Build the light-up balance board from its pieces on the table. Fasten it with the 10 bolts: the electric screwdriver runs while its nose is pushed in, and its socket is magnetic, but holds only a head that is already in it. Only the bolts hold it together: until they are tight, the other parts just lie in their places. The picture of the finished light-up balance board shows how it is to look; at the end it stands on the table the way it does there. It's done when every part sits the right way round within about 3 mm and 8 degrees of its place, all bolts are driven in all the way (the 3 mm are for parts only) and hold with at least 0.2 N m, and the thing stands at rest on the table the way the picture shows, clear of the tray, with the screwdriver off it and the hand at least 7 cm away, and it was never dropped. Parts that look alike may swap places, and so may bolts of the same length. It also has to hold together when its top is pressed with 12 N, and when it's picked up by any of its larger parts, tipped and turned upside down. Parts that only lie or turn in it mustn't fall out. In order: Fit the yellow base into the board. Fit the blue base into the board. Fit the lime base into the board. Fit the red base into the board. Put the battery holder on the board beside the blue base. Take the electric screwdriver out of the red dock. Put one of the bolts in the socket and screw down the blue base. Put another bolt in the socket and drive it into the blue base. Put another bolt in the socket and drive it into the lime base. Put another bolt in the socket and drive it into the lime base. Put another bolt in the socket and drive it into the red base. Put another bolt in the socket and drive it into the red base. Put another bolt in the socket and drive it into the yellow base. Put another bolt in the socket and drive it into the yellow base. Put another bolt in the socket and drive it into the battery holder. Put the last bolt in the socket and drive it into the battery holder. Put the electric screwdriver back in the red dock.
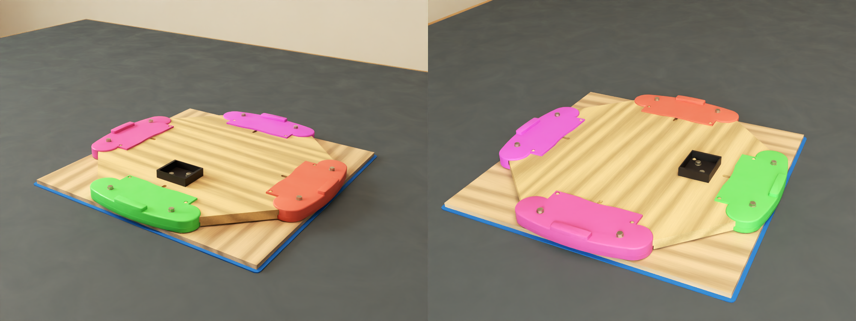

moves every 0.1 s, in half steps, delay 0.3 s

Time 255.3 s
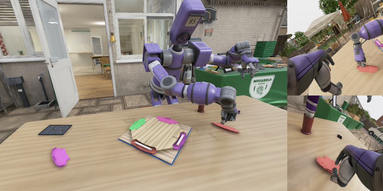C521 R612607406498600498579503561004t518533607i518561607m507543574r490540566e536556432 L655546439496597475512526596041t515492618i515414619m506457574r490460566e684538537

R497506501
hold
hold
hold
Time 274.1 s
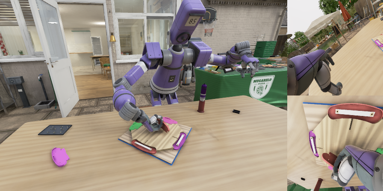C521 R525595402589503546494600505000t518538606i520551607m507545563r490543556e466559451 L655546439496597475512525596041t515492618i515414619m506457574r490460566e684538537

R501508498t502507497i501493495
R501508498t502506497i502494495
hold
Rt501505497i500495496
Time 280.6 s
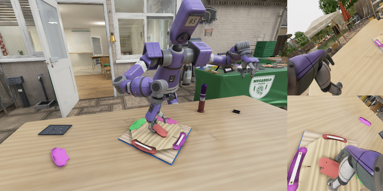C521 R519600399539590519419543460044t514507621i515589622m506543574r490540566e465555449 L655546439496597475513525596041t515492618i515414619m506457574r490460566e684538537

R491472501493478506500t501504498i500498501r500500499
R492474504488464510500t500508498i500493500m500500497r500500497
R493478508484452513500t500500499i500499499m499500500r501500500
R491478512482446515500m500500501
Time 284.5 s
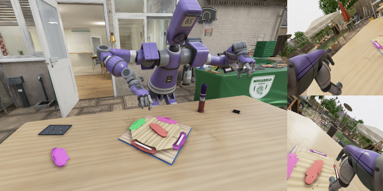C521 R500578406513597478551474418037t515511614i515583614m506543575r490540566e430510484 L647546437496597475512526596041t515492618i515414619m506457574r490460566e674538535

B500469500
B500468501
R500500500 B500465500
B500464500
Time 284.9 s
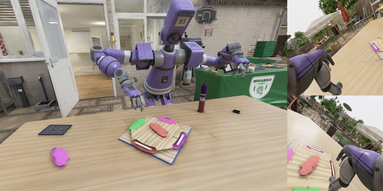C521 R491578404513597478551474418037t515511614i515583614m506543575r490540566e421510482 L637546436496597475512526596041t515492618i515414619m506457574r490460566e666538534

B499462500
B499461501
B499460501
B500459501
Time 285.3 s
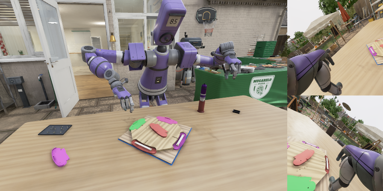C521 R475578401513597478551474418037t515511614i515583614m506543575r490540566e404509478 L622546432496597475512526596041t515492618i515414619m506457574r490460566e648538530

B500458500
B500458500
B499458500
B499459501
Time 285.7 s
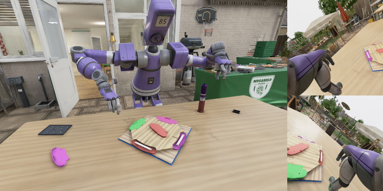C521 R459578397513597478552474418037t515511614i515583614m506543575r490540566e387509475 L605546430496597475512526596041t515492618i515414619m506457574r490460566e632538527

B500459501
B500459501
B500460500
B499461500
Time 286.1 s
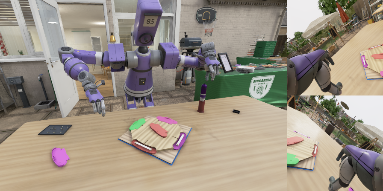C521 R444578394514597478552474418037t515511614i515583614m506543575r490540566e375509472 L591546427496597475512526596041t515492618i515414619m506457574r490460566e619538525

B500463500
B500464501
B500466501
B499468501
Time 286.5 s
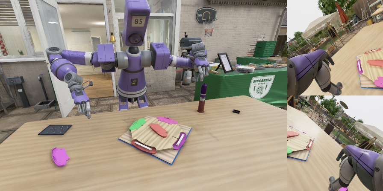C521 R426578390514597478552474418037t515511614i515583614m506543575r490540566e355509468 L573546423496597475512525596041t515492618i515414619m506457574r490460566e599538521

B499470500
B500473500
B500475500
B500477500
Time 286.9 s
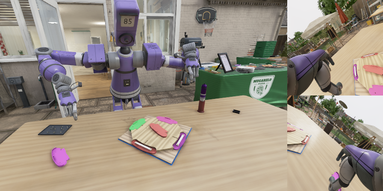C521 R413578387514597478552474419037t515511614i515583614m506543575r490540566e342509465 L559546420497597475512525596041t515492618i515414619m506457574r490460566e586538518

B500481500
B500483500
B500486501
B500489501
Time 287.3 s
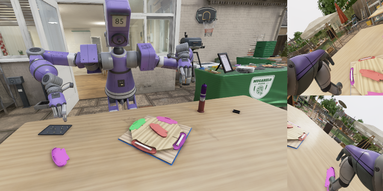C521 R403578385514597478552474418037t515511614i515583614m506543575r490540566e332509463 L549546418497597475512525596041t515492618i515414619m506457574r490460566e577538516

B500492500
hold
hold
hold
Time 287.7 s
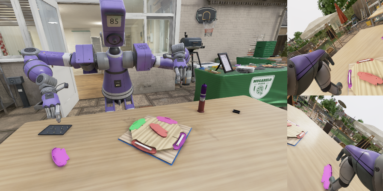C521 R398578384514597478552474419037t515511614i515583614m506543575r490540566e328509462 L545546417497597475512525596041t515492618i515414619m506457574r490460566e573538515

hold
hold
hold
hold
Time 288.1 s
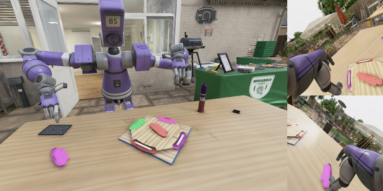C521 R397578384514597478552474419037t515511614i515583614m506543575r490540566e327509461 L544546417496597475512525596041t515492618i515414619m506457574r490460566e572538515

hold
hold
hold
hold
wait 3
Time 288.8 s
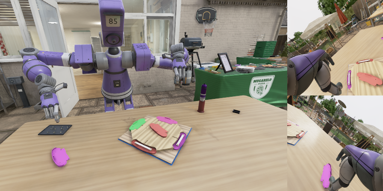C521 R397578384514597478552474419037t515511614i515583614m506543575r490540566e327509461 L544546417496597475512525596041t515492618i515414619m506457574r490460566e572538515

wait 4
Lt500499498i500502497
L495510496501506498500t500498499i500502500
L489524489503512497500t500494500i500506500m500500499r500500499
L480542480506522496500t501489499i501511499m500500497r500500497
L471554470508532495500t501487498i501514497
L466564466510540495500m500500497r500500497
L462572464511544493500i500504499m500500497r500500497
L462574464509544493500t500498499i500500499m500500497
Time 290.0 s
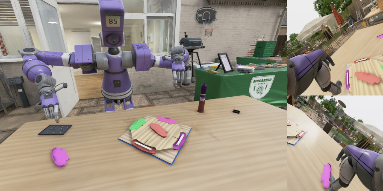C521 R397578384513597478552474419037t515511614i515583614m506543575r490540566e327510461 L541552414496597478523522595029t516484616i516423617m506457572r490460564e573533512

L464574465509542493500m500500497r500500497
L464572465508540495500m500500497r500499497
L463574463508542495500t500501500m500500497
L461576462509542493500t500502499i500499499m500500497r500499498
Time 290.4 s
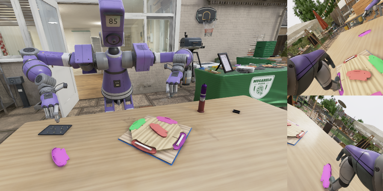C521 R397578384513597478552474419037t515511614i515583614m506543575r490540566e327510461 L533567407496599487552513585018t516476614i516430615m506457568r490460561e575510498

L460576464509542493500t498513499i499488499m500500506r500501506
L463568467508538495500r500502507
L469560474508534496500r500501506
L475544480505526498500t500503500m500499504r500499503
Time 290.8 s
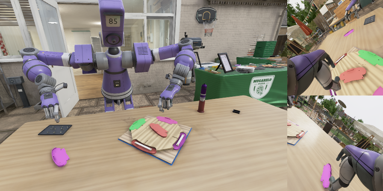C521 R397578384513597478552474419037t515511614i515583614m506543575r490540566e327510461 L526582399499600495575504566020t516478614i516429614m506457565r490459558e571505475

L484530485503518497500
L493514491
L497506497500502500500m500500501
hold
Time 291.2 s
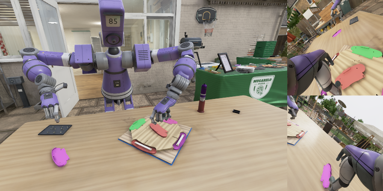C521 R397578384513597478552474419037t515511614i515583614m506543575r490540566e327510461 L520593394501600501587499548037t514489613i515417614m506457573r490460565e567511462

hold
hold
hold
hold
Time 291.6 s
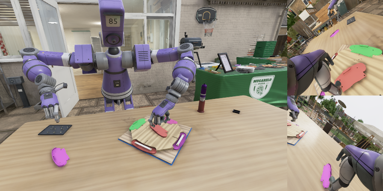C521 R397578384514597478552474419037t515511614i515583614m506543575r490540566e327509461 L519595393501600501589499546037t515489613i515417614m506456574r490460566e567511461

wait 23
L501506503
L502512507500498500500
L503522516
L503530520500496500500
L504536523500496500500
L504534518500496500500
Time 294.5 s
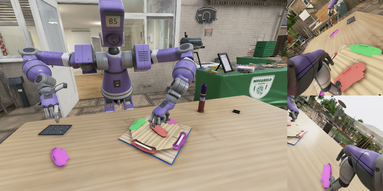C521 R397578384514597478552474419037t515511614i515583614m506543575r490540566e327509461 L519596394501600501588499547037t515489613i515417614m506456574r490460566e567512462

L502528511
L502522505
L500512500
L500504500
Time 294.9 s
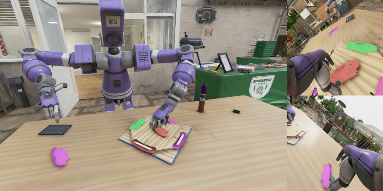C521 R397578384514597478552474419037t515511614i515583614m506543575r490540566e327509461 L520603398501600501587498550037t515489613i515417614m506456574r490460566e568515463

L500502500
hold
hold
hold
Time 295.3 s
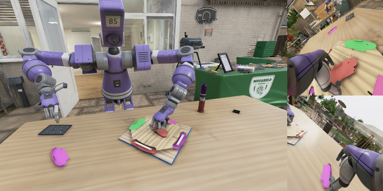C521 R397578384514597478552474419037t515511614i515583614m506543575r490540566e327509461 L520605399501600501587498550037t515489613i515417614m506456574r490460566e568515463

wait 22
L500502500500498500500
L500508500
L499512502
L499514502
L500510500
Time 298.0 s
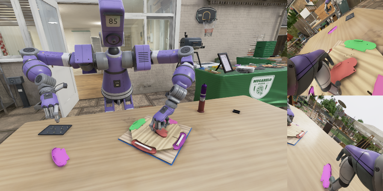C521 R397578384514597478552474419037t515511614i515583614m506543575r490540566e327509461 L520606399501600501586498550037t515489613i515417614m506456574r490460566e568516462

L499508497
L498506499
L500508500
hold
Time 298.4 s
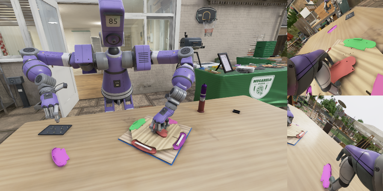C521 R397578384514597478552474419037t515511614i515583614m506543575r490540566e327509461 L520608399501600501586498550037t515489613i515417614m506456574r490460566e568517462

Li500499501
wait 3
Li499499501e504514506
Li499498502
Lt501500500
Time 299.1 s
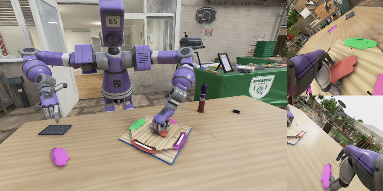C521 R397578384514597478552474419037t515511614i515583614m506543575r490540566e327510461 L520608399501600501586499550037t515489613i515418613m506456574r490460566e568517462

Lt501500500
hold
Lt500497497i500500498
L501506503t500493499i501506499m500500499r500500499
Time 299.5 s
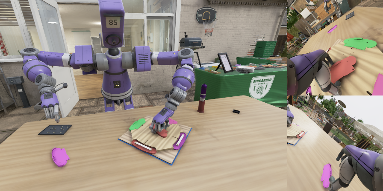C521 R397578384514597478552474419037t515511614i515583614m506543575r490540566e327510462 L520608399501600500586499550037t515489613i515418614m506456574r490460566e568519463

L502504501t501487498i502512497m500500497r500500497
L500500500t501486498i502515497
Lt500489497i501512497m500500497r500500497
Lt500489497i501511497m500500497r500500497
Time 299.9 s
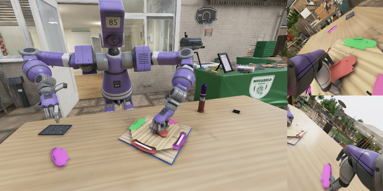C521 R397578384514597478552474419037t515511614i515583614m506543575r490540566e327510462 L520609399501600500586499550032t515485612i515420613m506456574r490459565e568519463

L502502501t501488497m500500497
Lt501487497m500500497r500500497
Lm500500497r500499497
L500504500i502511497m500500497
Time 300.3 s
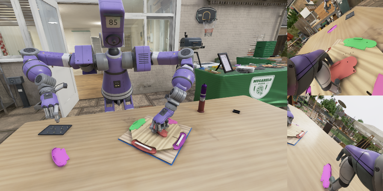C521 R397578384514597478552474419037t515511614i515583614m506543575r490540566e327510462 L520609399501600501586498550029t515484611i516424612m506456569r490459561e568519462

Lm500500497r500499498
L500502500m500500497r500499498
Lt501487496i501510497m500499498
Lm500499498r500499499
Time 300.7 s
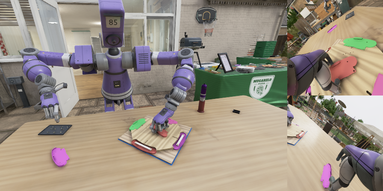C521 R397578384514597478552474419037t515511614i515583614m506543575r490540566e327510462 L520609399501600501586498550029t515484612i516424611m506456565r490458558e568519462

Lr500499499
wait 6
Li501510498e505516510
hold
hold
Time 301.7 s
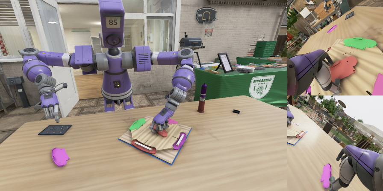C521 R397578384514597478552474419037t515511614i515583614m506543575r490540566e327510462 L520609399501600501586498550029t515484611i516424611m506455563r490457556e568519462

hold
hold
hold
hold
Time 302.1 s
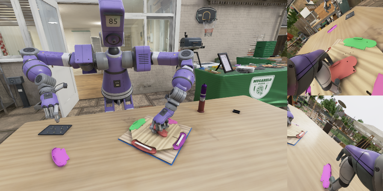C521 R397578384514597478552474419037t515511614i515583614m506543575r490540566e327510461 L520609399501600501586498550029t516484611i516424611m506455563r490457556e569521464

hold
L500500500
L500498500
L498492499501498498500
L496486499501496498500
L492484493503492499500
L488488487503488497500
